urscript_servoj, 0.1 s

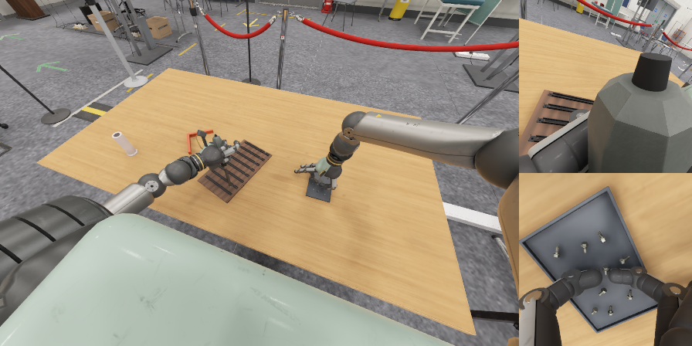R joints 92 14 -118 76 -61 15 85, 566 -72 5, -9 9 -99, 38 92 5, 5, tips 0 -12 129, 23 102 130, 0 11 130, -23 100 132. L joints -28 46 7 125 -10 -4 151, 536 275 155, 89 -42 -14, -37 -88 30, 0, tips 0 0 138, 23 33 50, 0 17 77, -23 33 50. Torso joints 679. Base. Head 20 55. Camera 122 27 635, 54 20 -82, 35 -94 0
servoj([1.6057, 0.2507, -2.0543, 1.3201, -1.0701, 0.2692, 1.4921]) # right
rq_move(244) # right
set_thumb([0.000, -0.012, 0.129]) # right
set_index([0.023, 0.102, 0.130]) # right
set_middle([0.000, 0.011, 0.130]) # right
set_ring([-0.023, 0.100, 0.132]) # right
servoj([-0.4910, 0.8053, 0.1146, 2.1878, -0.1746, -0.0647, 2.6354]) # left
rq_move(255) # left
set_thumb([0.000, 0.000, 0.138]) # left
set_index([0.023, 0.033, 0.050]) # left
set_middle([0.000, 0.017, 0.077]) # left
set_ring([-0.023, 0.033, 0.050]) # left
set_torso([0.679])
set_base([0.000, 0.000, 0.0000])
set_head([0.3540, 0.9589])

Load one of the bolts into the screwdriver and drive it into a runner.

set_index([0.023, 0.102, 0.129]) # right
set_middle([0.000, 0.010, 0.130]) # right
set_ring([-0.023, 0.104, 0.128]) # right
servoj([-0.4494, 0.8085, 0.0941, 2.1824, -0.1880, -0.0909, 2.6470]) # left
set_thumb([0.000, -0.017, 0.131]) # left
set_index([0.023, -0.012, 0.020]) # left
set_middle([0.000, -0.011, 0.020]) # left
set_ring([-0.023, -0.014, 0.019]) # left
set_base([0.000, 0.000, 0.0001])
